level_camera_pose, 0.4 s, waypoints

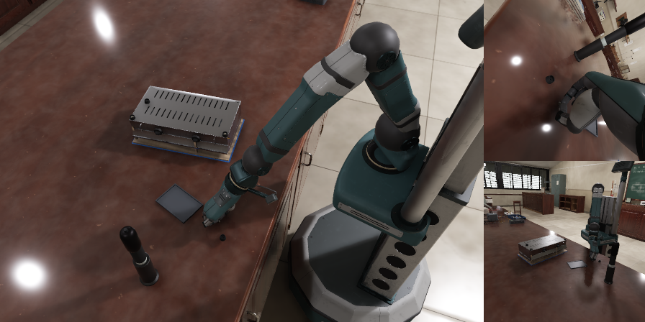R -79 943 561, -15 97 20, -79 1 -62, 0, tips 18 39 106, 19 52 108, 7 44 66. Base. Camera 944, -1 78 63, 100 1 0
R480736390485597520421501438000t500500500i500500500m500500500 B500500500

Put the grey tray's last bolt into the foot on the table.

R480736390486597520421501439000t500502499i500498498
